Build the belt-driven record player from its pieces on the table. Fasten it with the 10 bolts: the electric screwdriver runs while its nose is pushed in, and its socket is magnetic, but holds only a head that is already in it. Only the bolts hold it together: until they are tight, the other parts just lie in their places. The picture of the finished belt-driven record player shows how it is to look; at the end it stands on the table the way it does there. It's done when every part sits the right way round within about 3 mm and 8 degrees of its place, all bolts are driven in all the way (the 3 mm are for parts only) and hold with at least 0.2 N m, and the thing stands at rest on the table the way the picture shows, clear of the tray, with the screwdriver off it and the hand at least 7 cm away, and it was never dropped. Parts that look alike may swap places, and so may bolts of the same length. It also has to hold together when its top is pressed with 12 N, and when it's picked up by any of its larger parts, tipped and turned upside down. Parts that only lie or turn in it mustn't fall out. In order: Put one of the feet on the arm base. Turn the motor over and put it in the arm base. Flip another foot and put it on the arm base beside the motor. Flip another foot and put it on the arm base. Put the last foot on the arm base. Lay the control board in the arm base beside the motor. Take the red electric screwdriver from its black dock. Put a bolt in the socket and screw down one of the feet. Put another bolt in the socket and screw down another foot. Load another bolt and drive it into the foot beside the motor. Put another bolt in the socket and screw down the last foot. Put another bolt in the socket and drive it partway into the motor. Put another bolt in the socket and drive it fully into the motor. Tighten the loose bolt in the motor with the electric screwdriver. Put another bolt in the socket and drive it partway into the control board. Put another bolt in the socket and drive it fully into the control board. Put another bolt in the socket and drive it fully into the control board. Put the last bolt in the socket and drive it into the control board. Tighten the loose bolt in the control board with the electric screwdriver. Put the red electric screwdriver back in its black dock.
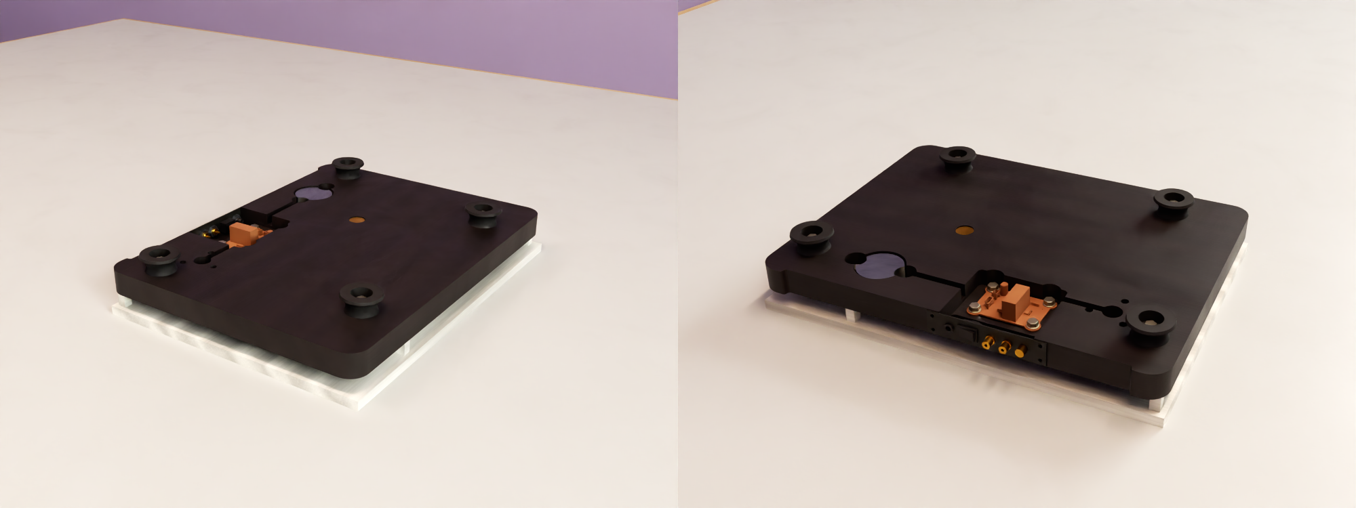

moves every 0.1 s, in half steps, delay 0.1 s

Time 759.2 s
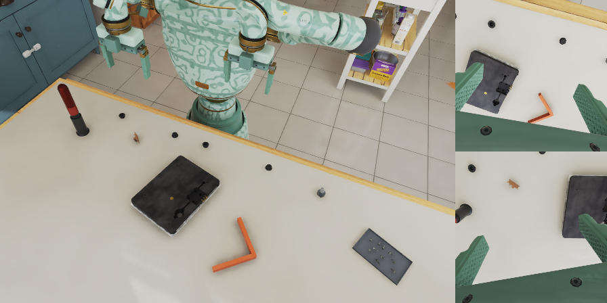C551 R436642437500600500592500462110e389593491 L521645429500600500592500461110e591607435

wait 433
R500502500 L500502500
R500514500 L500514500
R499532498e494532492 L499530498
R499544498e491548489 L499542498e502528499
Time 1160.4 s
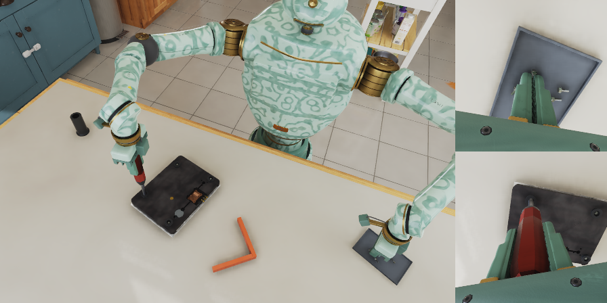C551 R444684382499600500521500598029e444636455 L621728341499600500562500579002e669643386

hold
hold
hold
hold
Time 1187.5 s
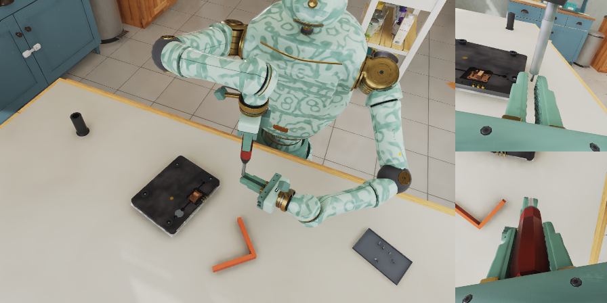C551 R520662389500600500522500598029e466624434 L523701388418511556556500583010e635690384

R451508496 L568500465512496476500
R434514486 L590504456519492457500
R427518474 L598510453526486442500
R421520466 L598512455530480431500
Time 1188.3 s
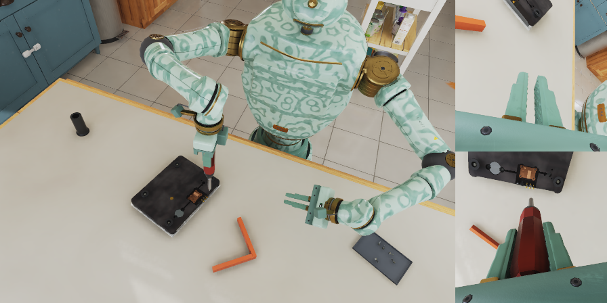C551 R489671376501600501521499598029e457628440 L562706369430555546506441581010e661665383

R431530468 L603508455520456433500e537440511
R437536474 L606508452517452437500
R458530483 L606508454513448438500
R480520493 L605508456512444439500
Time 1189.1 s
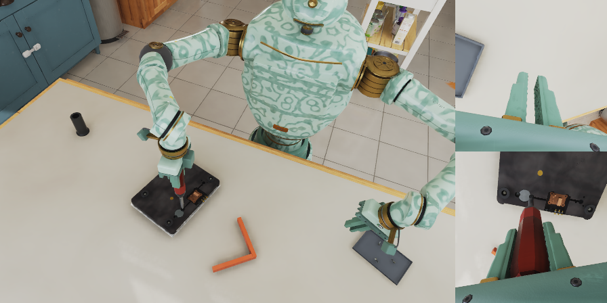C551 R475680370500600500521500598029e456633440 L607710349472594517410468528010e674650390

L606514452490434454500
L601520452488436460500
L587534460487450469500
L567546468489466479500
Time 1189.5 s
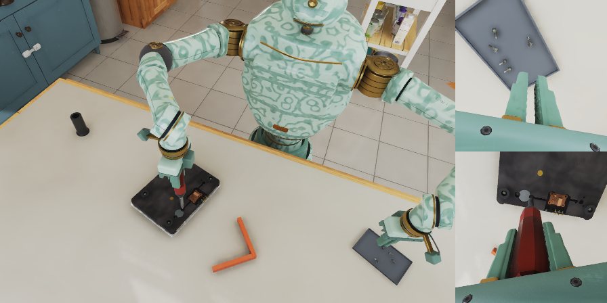C551 R475680370500600500521500598029e456633440 L626714340493600504401494489010e677649392

L540542481493482488500
L517528493
L504514500
L502504504500500500500
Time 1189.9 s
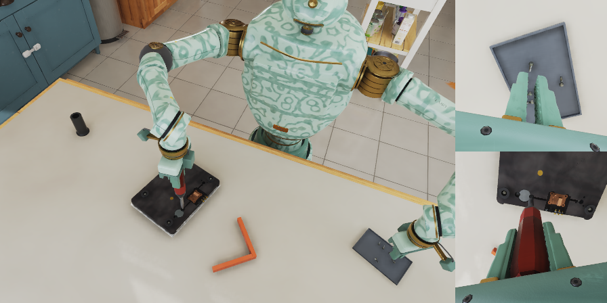C551 R475680370500600500521500598029e456633440 L633722337500600499402500478010e677651392

hold
L501500502
hold
hold
hold
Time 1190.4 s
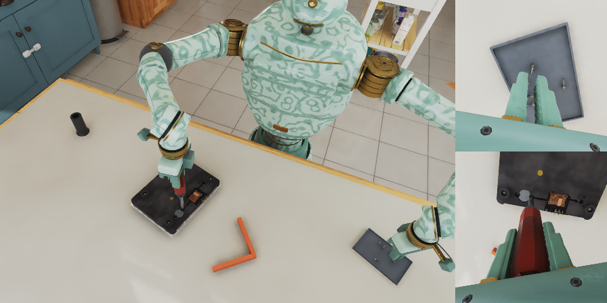C551 R475680370500600500521500598029e456633440 L633722337500600500402500478010e677651393

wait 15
R501498502
R501500502
R501502502
R499504503
R499506503
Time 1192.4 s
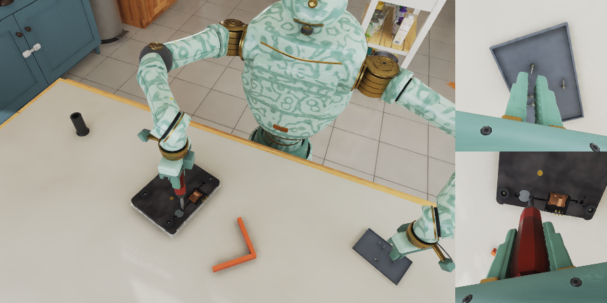C551 R475681370500600500521500598029e456634440 L633722337500600500402500478010e677651393

R499508503
R499506503
R501506502
R501506502
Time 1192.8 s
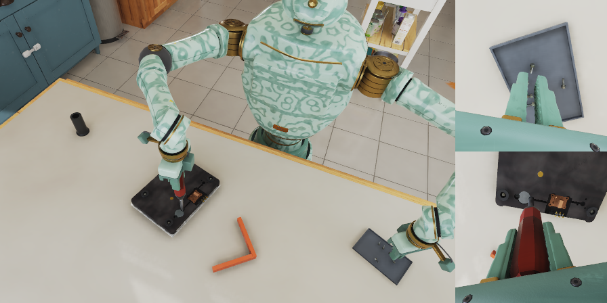C551 R475683370500600500521500598029e456635440 L633722337500600500402500478010e677651393

R501504502
R501504502
R501504502
R501504502
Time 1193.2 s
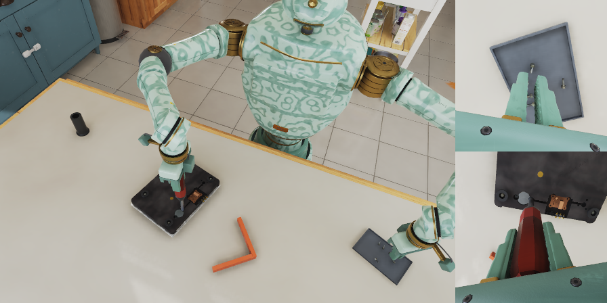C551 R475685370500600500521500598029e455636440 L633722337500600500402500478010e677651393

R501502502
R501502502
R501504502
R501496502
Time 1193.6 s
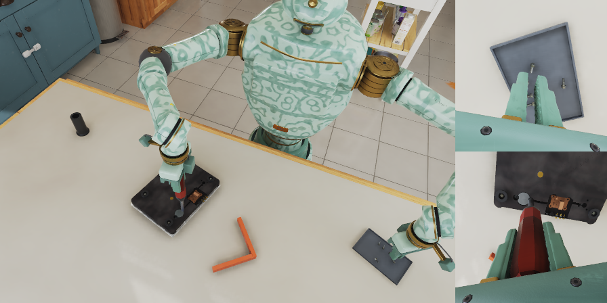C551 R475686371500600500521500598029e455637440 L633722337500600500402500478010e677651393

hold
hold
hold
hold
hold
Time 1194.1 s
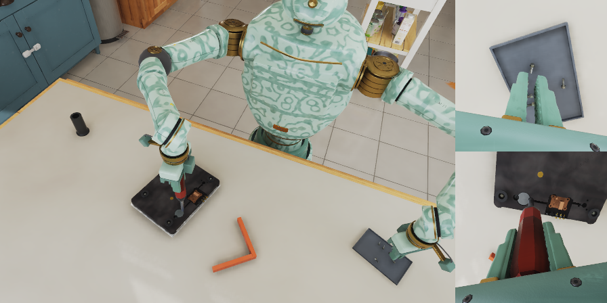C551 R475686371500600500521500598029e455637440 L633722337500600500402500478010e677651393

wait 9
R501498502 L501502497
R501500502 L503506492
R501504502 L505512485500498500500
R501508502 L506516482500496500500
L505518487
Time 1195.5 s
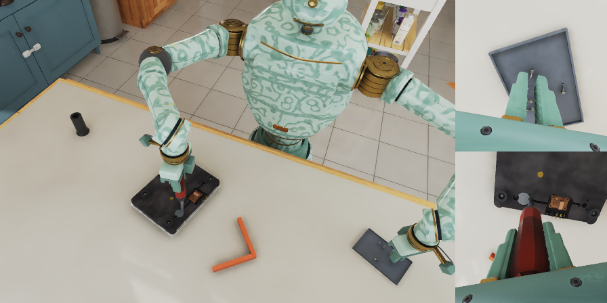C551 R475686371500600500521500598029e455637440 L634724335500600500403500477010e675652391

R500508500 L503518492
L502514495
L501508497
hold
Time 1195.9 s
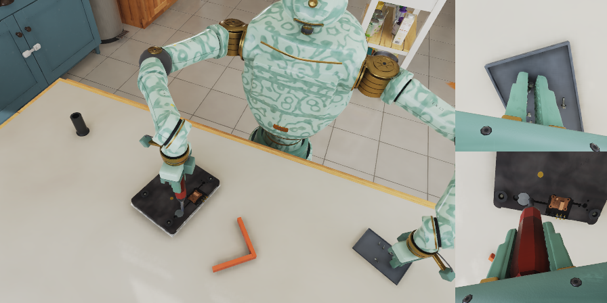C551 R475687370500600500521500598029e455637440 L635728333500600500403500476010e674653390

L498500501
L500500500500498500497
hold
L501500502500500500500
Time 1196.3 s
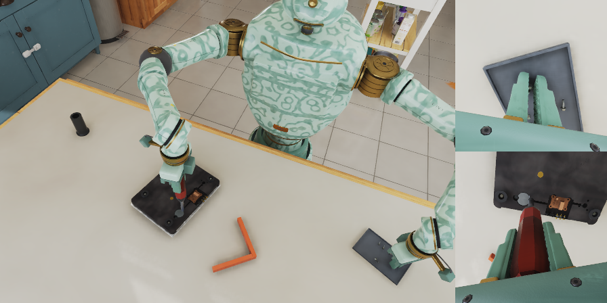C551 R475687371500600500521500598029e455637440 L634728333500600500403500475006e674654390

L502500499
L502500495
L504500494500500500496
L506500493500500500505
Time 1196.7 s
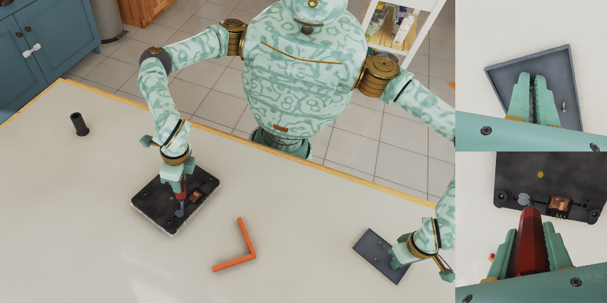C551 R475687371500600500521500598029e455637440 L635728332500600500403500476006e674654390

L505500496500500500504
hold
L500498500
L500492500
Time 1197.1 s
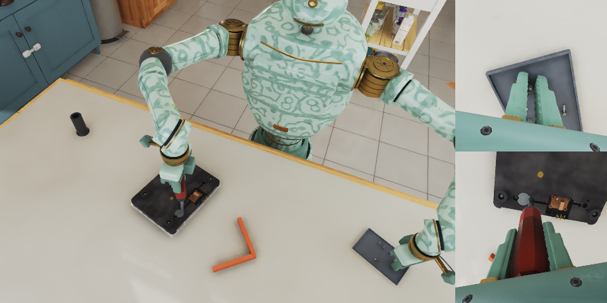C551 R475687371500600500521500598029e455637440 L635728331500600500403500476010e673654390

L497486503
L495482509500500500497
L495482515
L495482519500500500505
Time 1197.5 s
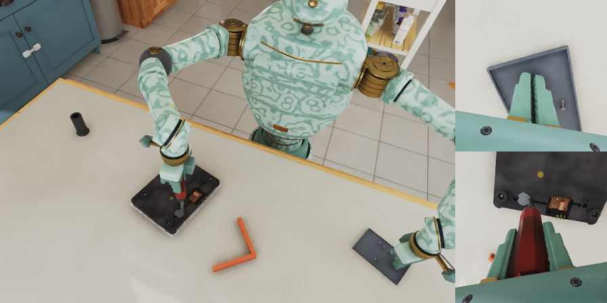C551 R475687370500600500521500598029e455637440 L635726333500600500403500476004e675652391

L495486519
L497492514
L499496507
hold
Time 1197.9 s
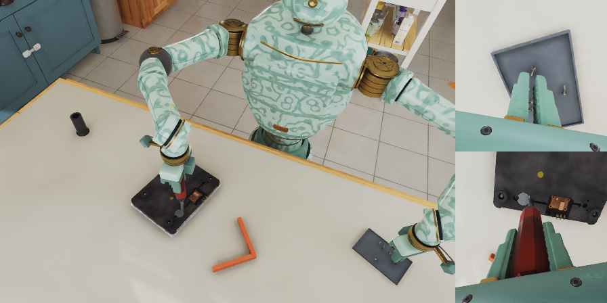C551 R475687371500600500521500598029e455637440 L634723336500600500403500476008e677652392

hold
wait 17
L500500500500502500500
L498506501500504500500
L498512501500508500500
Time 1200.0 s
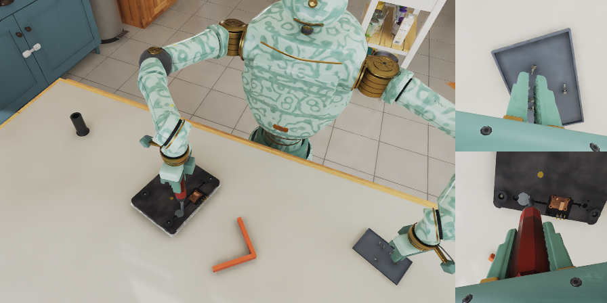C551 R475687370500600500521500598029e455637440 L634723336500600500403500477008e676652392

L499518503500510500500
L501520502500508500500
L500516500
L500510500
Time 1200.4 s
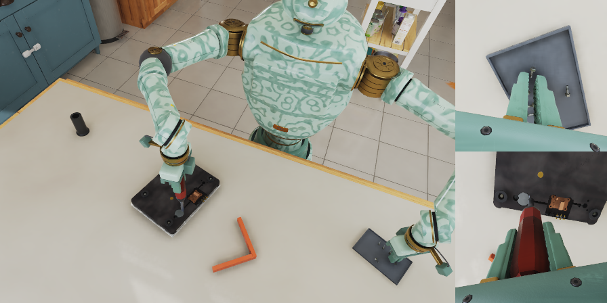C551 R475687370500600500521500598029e455637440 L634728336500600500402500483008e676653392

hold
L500502500
L500500500500502500497
hold
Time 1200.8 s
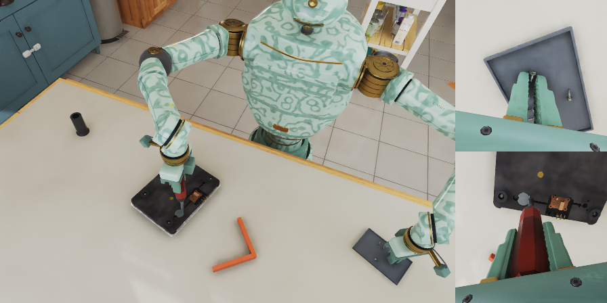C551 R475687371500600500521500598029e455637440 L634728336500600500401500483002e676653392

hold
hold
hold
hold
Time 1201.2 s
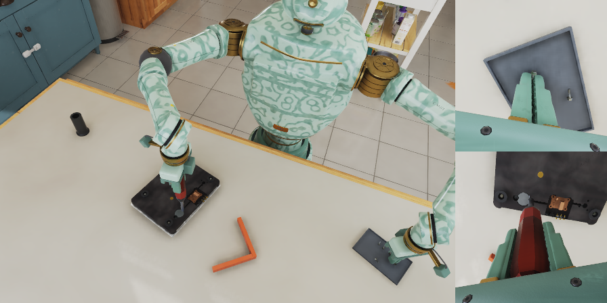C551 R475687370500600500521500598029e455637440 L634728336500600500401500483002e676653392

hold
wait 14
L500488500
L498472501
L488452507499504503500
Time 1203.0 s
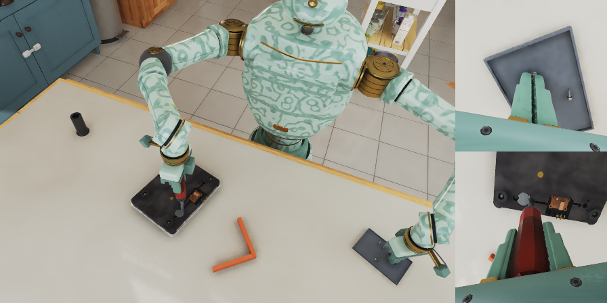C551 R475687370500600500521500598029e455637440 L634726336500600500401500483002e676653392

L469436515500510504500
L443444524503520507500
L419462529505532511500
L402478534504540516500
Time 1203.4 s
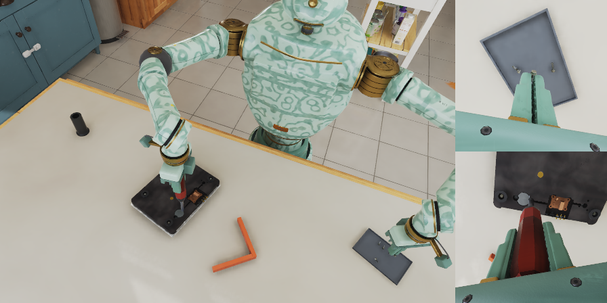C551 R475687371500600500521500598029e455637440 L625715340496600501400496494002e675650391

L397490538503542518500e473498477
L396494541501544519500
L398494540501544519500
L398496542500544522500
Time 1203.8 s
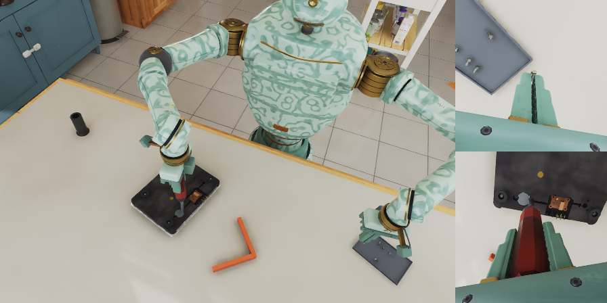C551 R475687371500600500521500598029e455637440 L603713348484599506405484526002e669650386

L398498542498544522500
L400500541497542523500
L398500542495542524500
L398498540493542525500
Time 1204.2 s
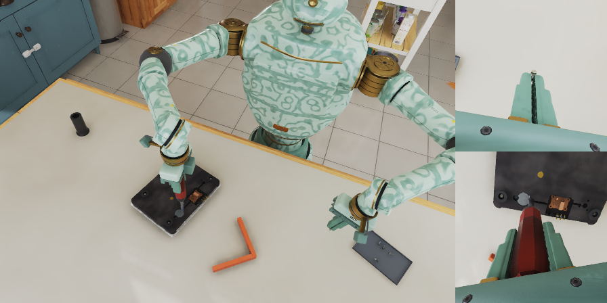C551 R475687370500600500521500598029e455637440 L581713357472595511422470555002e660654381

L397498538492540523500
L395500539490540524500e444516475
L396500541489540526500
L398498540489538526500
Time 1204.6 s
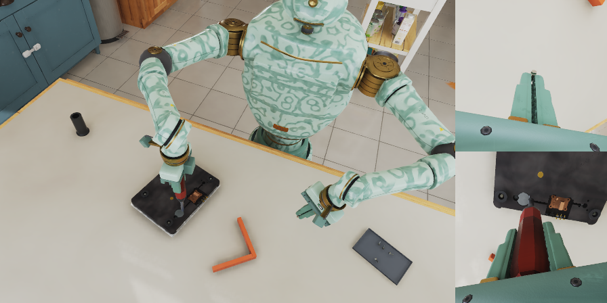C551 R475687370500600500521500598029e455637440 L556713367459590517452463580002e648658375

L399496539487538527500
L399496539485538528500
L401496537485536526500
L401496537483536527500
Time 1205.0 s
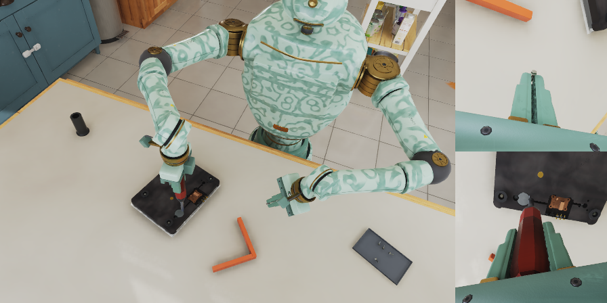C551 R475687370500600500521500598029e455637440 L534712375448583521484466593002e634663373

L399496539482534529500
L400498541482532529500
L400500541480532530500
L398500540478532531500
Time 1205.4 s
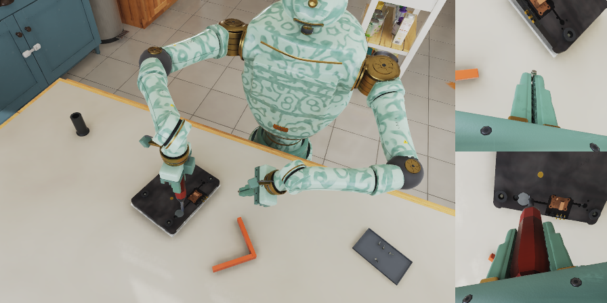C551 R475687370500600500521500598029e455637440 L512711385438574526515479597002e619669373

L397500538477530529500
L399502538480526525500
L404508535483520522500
L419522529487512516500
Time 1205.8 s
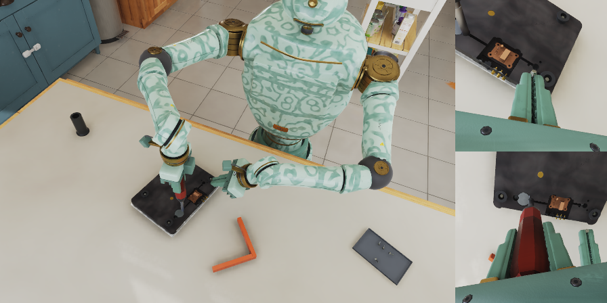C551 R475687370500600500521500598029e455637440 L491712393430565529537497593002e601674378

L438538523
R501504502 L464538513499500503500
L484530504
L497518499498500501500
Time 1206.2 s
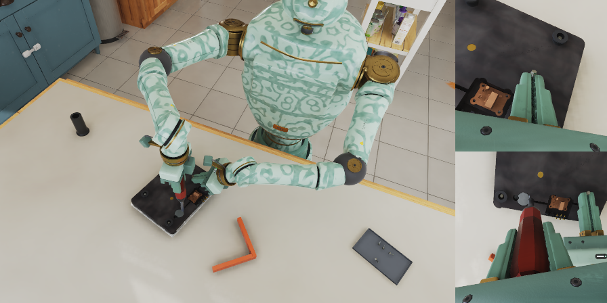C551 R475687371500600500521500598029e455637440 L482719396429564530539500592002e593678383

L500508500
hold
L502508499
hold
hold
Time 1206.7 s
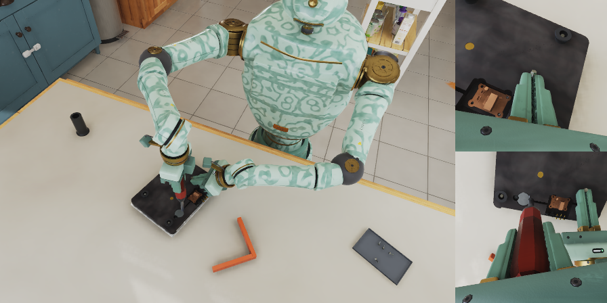C551 R475687371500600500521500598029e455637440 L482720396428563529539502592002e593678383

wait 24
R500502500
R500498500
R501492502
R501486502
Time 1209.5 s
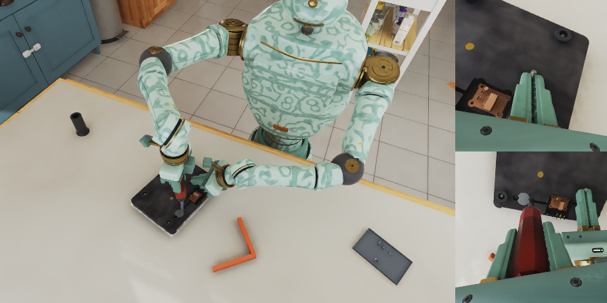C551 R475686371500600500521500598029e455637440 L482720396428563530539502592002e593679383

R501472502
R503462501 L502504499
R505454502 L502490499503500501500
R516444507 L506470498504502505500
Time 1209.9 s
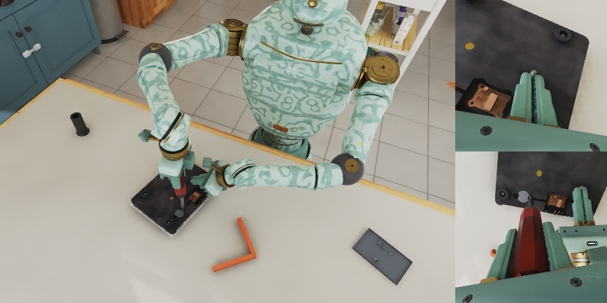C551 R476678371500600500521500598029e456633440 L482718396428562531540500592002e593678382

R535436516 L520444496509506516500
R553434524 L537430495514510524500
R568440528 L563440489519512529500
R575446530 L584458485520514533500
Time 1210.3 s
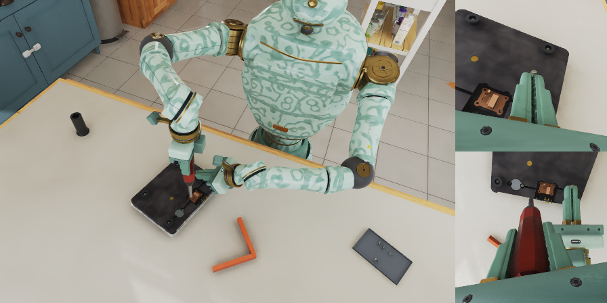C551 R486666375500600500521500598029e458625441 L489706395422548540545499589002e604681380

R579450530 L599474483522514537500
R581454534 L603484483520514537500
R584460535 L600492485517514532500
R584468535 L588494487515512526500
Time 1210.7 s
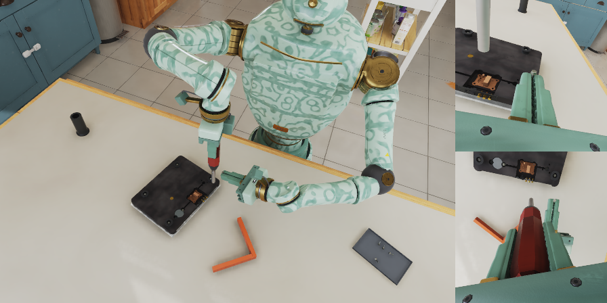C551 R503657382500600500522500598029e463620439 L511702391418521553554499584002e625692385

R583482533 L563496489511506517500
R576494531 L538498493506504508500
R553500524 L519500499
R530500514 L508498499501500502500
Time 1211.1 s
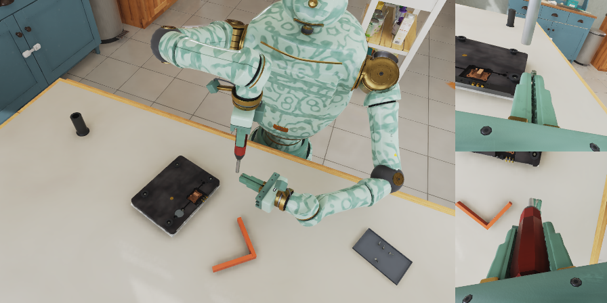C551 R519655388500600500521500598029e468619436 L520702389418512556557500582002e632695387

R516500508
R509500505
hold
hold
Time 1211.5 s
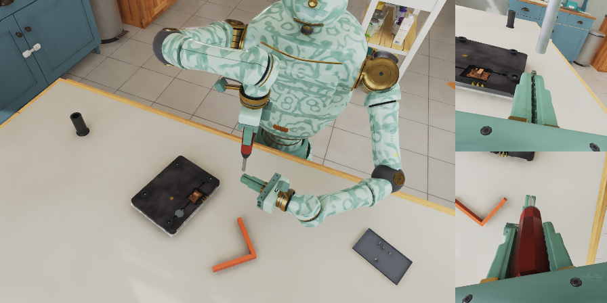C551 R521656389500600500521500598029e468619435 L520702389418511556556500583002e632695387

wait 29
R501502502
R503508501
R503514501
R502520499
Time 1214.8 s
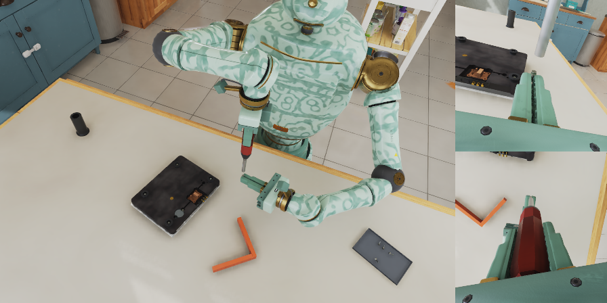C551 R521658389500600500521500598029e468621434 L520702389418511556556500583002e632695387

R500520500
R499514503 L501498502
R499508503
R501506502
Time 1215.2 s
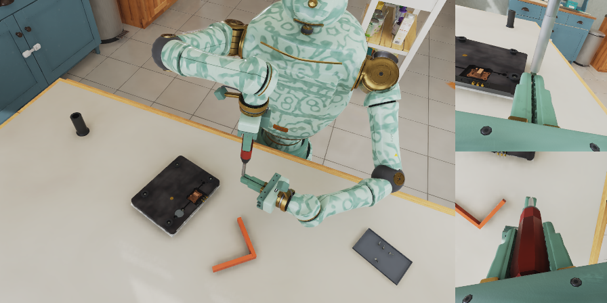C551 R521661388500600500521500598029e467623434 L521702389418512556556500583002e632695388

R500508500 L501496502501500502496
R500508500
R500508500
R501506502 L501494502500502500509
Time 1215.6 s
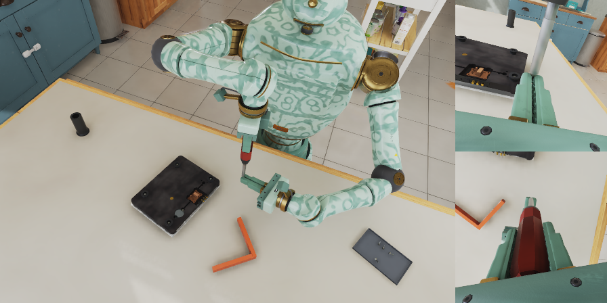C551 R521663388501600500522500598029e467624434 L521702389418511556556500583002e632695388

R501506502
L501494502501500502500
R501502502 L501494502501500502497
R501500502 L500494500501500502500
